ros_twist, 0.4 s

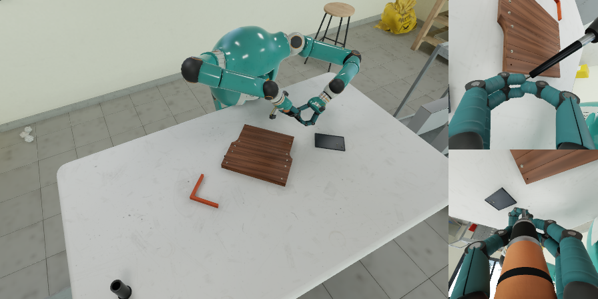R 447 -12 214, -4 63 -78, -93 -31 -21, 25, tips 0 -22 145, 12 22 146, -12 19 146. L 436 68 105, 0 -74 -67, -62 -52 58, 0, tips 0 5 128, 12 -5 130, -12 -5 130. Base. Camera 1151 -687 1065, -58 27 -77, 44 90 -1

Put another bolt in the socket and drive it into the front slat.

right_twist: {linear: {x: 0.000, y: 0.000, z: 0.000}, angular: {x: 0.00, y: 0.00, z: 0.00}}
right_gripper: {position: 0.010}
right_thumb: {thumb_x: 0.000, thumb_y: 0.000, thumb_z: 0.000}
right_index: {index_x: 0.000, index_y: 0.000, index_z: 0.000}
right_middle: {middle_x: 0.000, middle_y: 0.000, middle_z: 0.000}
left_twist: {linear: {x: 0.000, y: 0.000, z: -0.003}, angular: {x: 0.00, y: 0.00, z: 0.00}}
left_gripper: {position: 0.004}
left_thumb: {thumb_x: 0.000, thumb_y: 0.020, thumb_z: 0.006}
left_index: {index_x: 0.000, index_y: -0.018, index_z: 0.005}
left_middle: {middle_x: 0.000, middle_y: -0.016, middle_z: 0.005}
cmd_vel: {linear: {x: 0.000, y: 0.000}, angular: {z: 0.000}}
